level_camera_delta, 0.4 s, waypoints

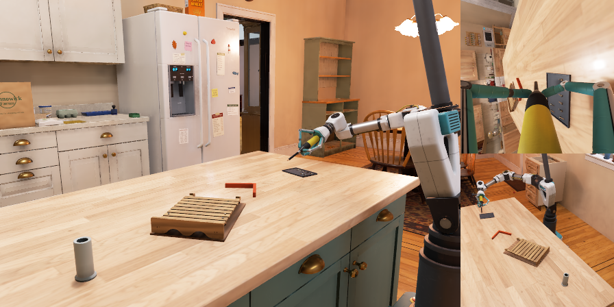R 335 357 1747, -77 50 -39, 61 76 -23, 20, tips 0 -17 166, 14 8 166, -14 8 165. Base. Camera 446, 0 20 98, 100 1 0

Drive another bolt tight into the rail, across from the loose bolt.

R500486500500500499485t500521485i480489485m525482479 B500500500
